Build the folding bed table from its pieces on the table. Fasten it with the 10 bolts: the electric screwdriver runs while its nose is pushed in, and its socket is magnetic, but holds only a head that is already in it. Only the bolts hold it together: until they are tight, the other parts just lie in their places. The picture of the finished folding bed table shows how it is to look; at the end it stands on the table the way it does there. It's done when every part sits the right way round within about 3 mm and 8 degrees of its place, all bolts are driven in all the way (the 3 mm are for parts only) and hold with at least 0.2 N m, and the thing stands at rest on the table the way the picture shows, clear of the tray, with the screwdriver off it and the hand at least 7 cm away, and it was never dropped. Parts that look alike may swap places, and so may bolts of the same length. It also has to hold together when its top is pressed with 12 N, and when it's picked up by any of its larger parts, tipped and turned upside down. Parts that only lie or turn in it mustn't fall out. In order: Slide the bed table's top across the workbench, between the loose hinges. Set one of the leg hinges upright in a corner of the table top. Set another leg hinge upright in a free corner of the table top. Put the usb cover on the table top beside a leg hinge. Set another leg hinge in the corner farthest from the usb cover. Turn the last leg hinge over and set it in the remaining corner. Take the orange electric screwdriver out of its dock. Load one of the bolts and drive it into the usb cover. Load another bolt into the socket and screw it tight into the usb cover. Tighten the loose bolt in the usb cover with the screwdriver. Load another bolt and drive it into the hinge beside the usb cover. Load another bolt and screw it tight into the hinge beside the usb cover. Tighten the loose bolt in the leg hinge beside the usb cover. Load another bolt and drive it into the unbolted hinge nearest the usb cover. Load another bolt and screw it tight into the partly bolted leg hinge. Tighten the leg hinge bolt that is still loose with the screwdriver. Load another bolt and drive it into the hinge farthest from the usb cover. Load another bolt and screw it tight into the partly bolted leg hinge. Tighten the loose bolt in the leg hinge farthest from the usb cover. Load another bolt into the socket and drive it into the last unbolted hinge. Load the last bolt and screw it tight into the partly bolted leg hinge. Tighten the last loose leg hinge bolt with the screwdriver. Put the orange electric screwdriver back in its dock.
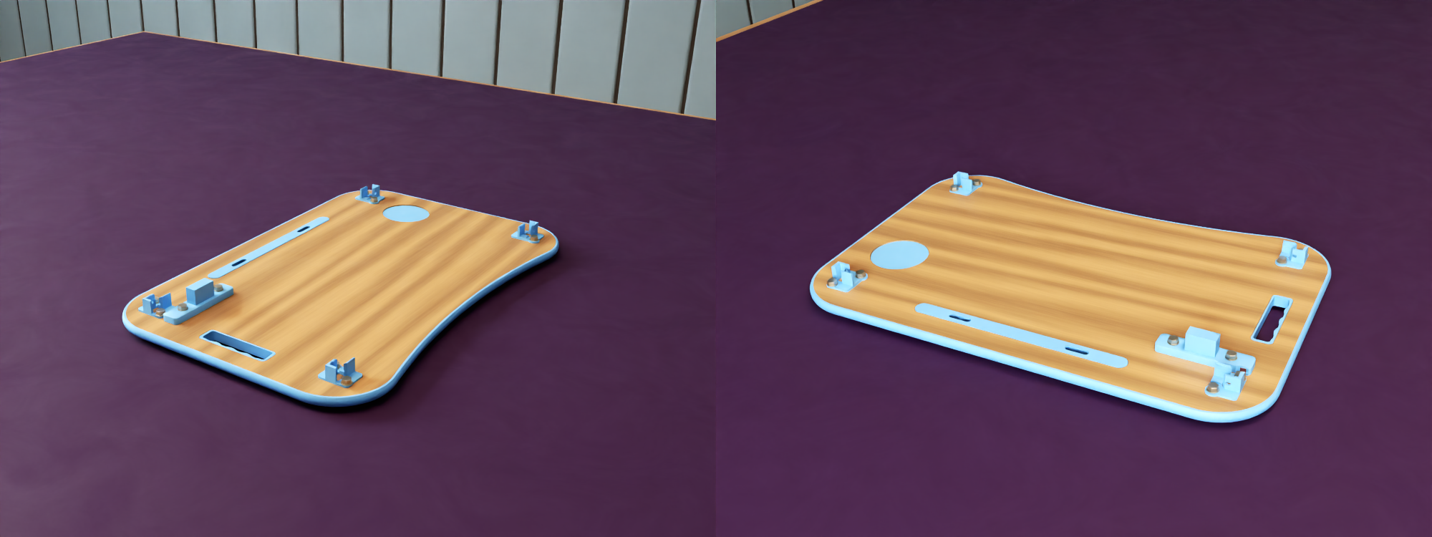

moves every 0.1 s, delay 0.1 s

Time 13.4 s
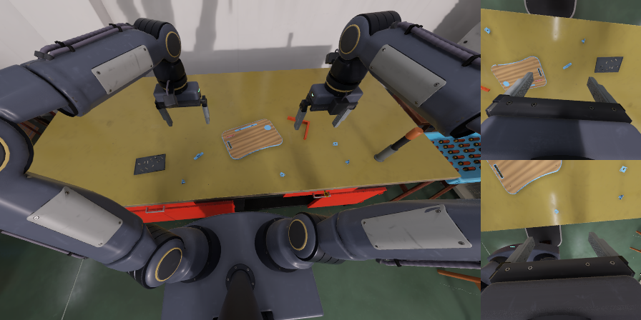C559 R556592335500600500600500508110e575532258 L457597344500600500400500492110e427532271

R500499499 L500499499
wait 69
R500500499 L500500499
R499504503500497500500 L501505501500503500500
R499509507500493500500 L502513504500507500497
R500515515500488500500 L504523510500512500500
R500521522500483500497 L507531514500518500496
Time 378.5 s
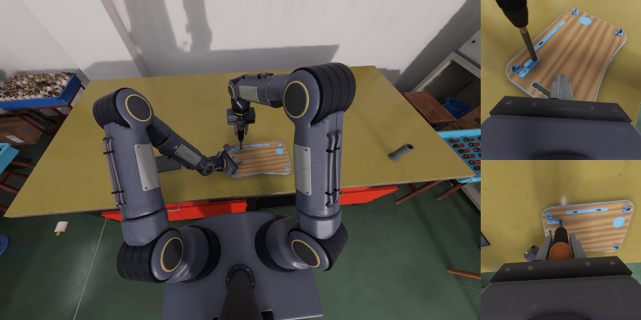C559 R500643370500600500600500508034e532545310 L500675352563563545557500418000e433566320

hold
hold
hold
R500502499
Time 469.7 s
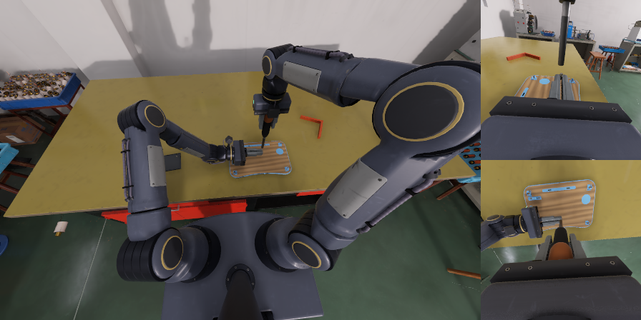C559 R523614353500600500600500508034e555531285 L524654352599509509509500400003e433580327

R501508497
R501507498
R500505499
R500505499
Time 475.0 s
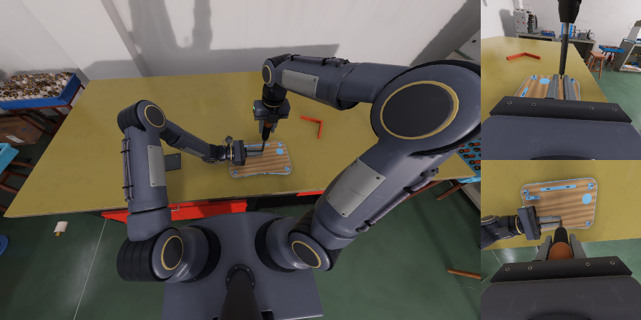C559 R524618352500600500600500508034e555531285 L524654352599509509509500400009e433580327

R500491498
R499489499
R499490500 L499500499500500500497
R497492501 L495501499500500501500
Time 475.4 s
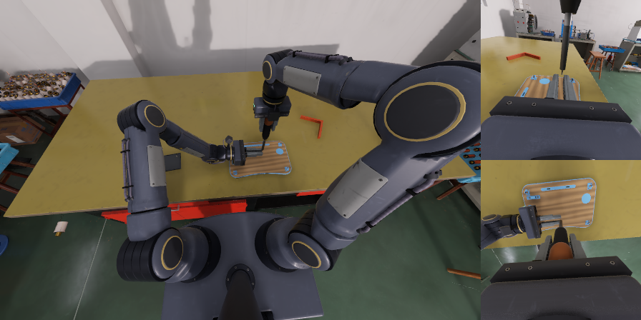C559 R524615352500600500600500508034e555531284 L524654352599509509509500400002e433580327

R495496502 L489503498500500503497
R488500507 L482507498500500509500e500485494
R480504511 L475512498499500515500
R471510515 L471517497498501522500
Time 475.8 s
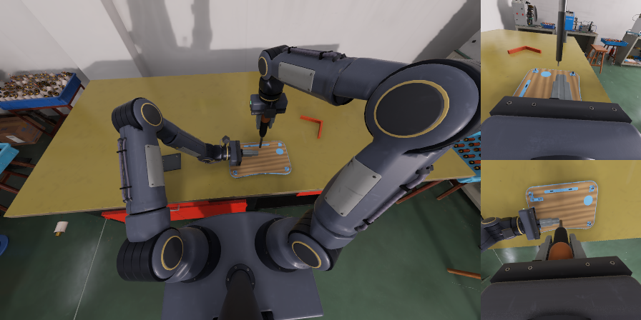C559 R519615355500600499600500508034e551532288 L517658351597522509509500400000e432574325

R464515520500500500500 L466523497497500527500
R461518522 L469524498498500526500
R459521523499500500500 L474524499498500523500
R461522522 L482521499498500517500
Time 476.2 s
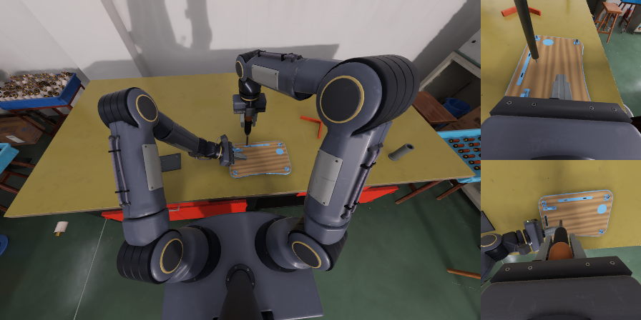C559 R502624365500600498600500508034e538539301 L503668351582556507509500400000e438564319

R465521519 L488518500499500511500
R473519513 L494515499
R481515508 L499511499
R490510504 L500507499
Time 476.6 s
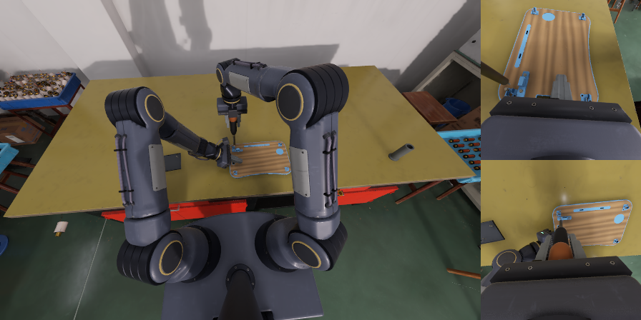C559 R490633372500600498600500508034e528547309 L500675351577564507509500400000e440565320

R497505502 L501504499
R500502500 L501505499500500501500
hold
hold
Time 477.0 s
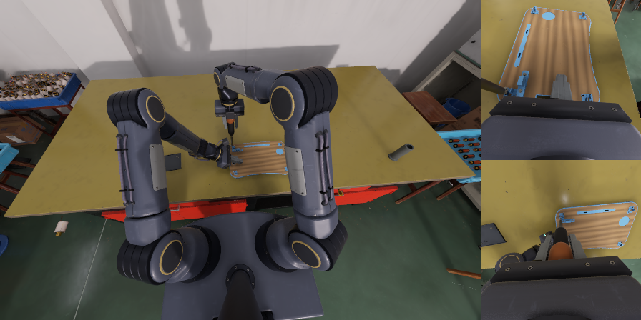C559 R489635373500600498600500508034e527548311 L500675351577563507509500400000e440565321

hold
hold
hold
hold
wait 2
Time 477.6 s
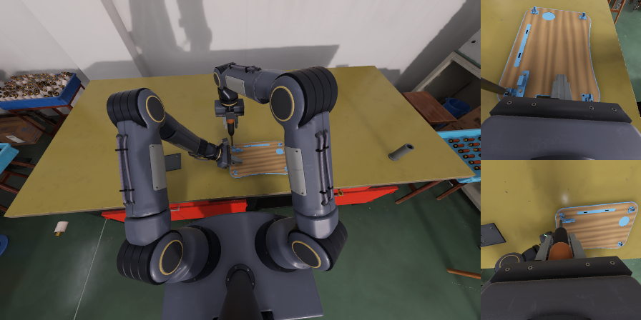C559 R489635373500600498600500508034e527548311 L500675351577563507509500400000e440566321

hold
hold
hold
hold
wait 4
